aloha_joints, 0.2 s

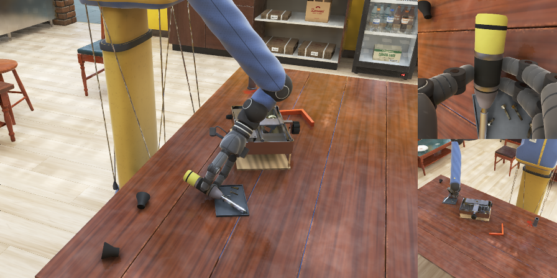R joints 76 50 -130 81 -80 -20 43, 531 -715 58, -35 -60 -72, -10 79 -60, 31, tips 0 -27 176, 15 26 178, -15 26 178. Torso joints 926. Base. Camera 869 -1639 757, -30 82 -48, 94 35 1
[1.329, 0.878, -2.264, 1.422, -1.398, -0.349, 0.747, 0.20, 0.000, -0.027, 0.176, 0.015, 0.026, 0.178, -0.015, 0.026, 0.178, 0.926, 0.000, 0.000, 0.000]

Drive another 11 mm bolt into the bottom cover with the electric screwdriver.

[1.334, 0.919, -2.217, 1.409, -1.372, -0.264, 0.715, 0.11, 0.000, -0.007, 0.169, 0.015, 0.009, 0.172, -0.015, 0.010, 0.173, 0.926, 0.000, 0.000, -0.002]
